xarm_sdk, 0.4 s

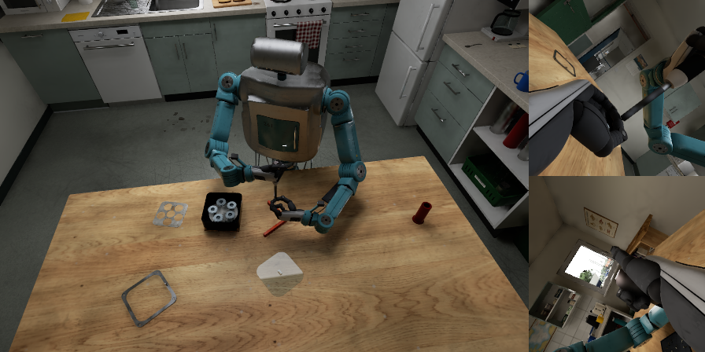R 427 121 1116, -78 55 31, 55 83 -11, 0, tips 67 95 79, 21 31 70, 5 32 61. L 467 85 916, -57 -80 17, -82 58 -3, 0, tips 18 -41 106, 19 -53 108, 7 -45 62. Base. Camera 1193 313 1902, -63 -23 -75, -32 95 -3
right.set_servo_cartesian([427.3, 121.1, 1115.7, -19.2, -70.7, -15.1])
right.set_gripper_position(0)
right.move_thumb(66.5, 95.2, 79.0)
right.move_index(21.1, 30.6, 69.9)
right.move_middle(4.7, 31.7, 61.3)
left.set_servo_cartesian([466.8, 84.7, 916.4, -10.7, -79.8, 65.3])
left.set_gripper_position(0)
left.move_thumb(17.9, -41.0, 106.1)
left.move_index(19.0, -53.1, 107.7)
left.move_middle(6.8, -45.4, 62.3)
base.move(0.0, 0.0, 0.0)

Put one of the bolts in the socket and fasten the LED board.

right.set_servo_cartesian([426.9, 121.1, 1116.3, -19.3, -71.1, -15.1])
right.move_thumb(64.8, 95.7, 79.7)
right.move_index(21.2, 31.7, 65.3)
right.move_middle(4.8, 34.6, 57.4)
left.set_servo_cartesian([468.6, 87.1, 916.5, -10.6, -79.9, 65.2])
left.move_thumb(19.9, -56.0, 96.6)
left.move_index(23.3, -37.1, 94.7)
left.move_middle(6.7, -45.4, 62.3)
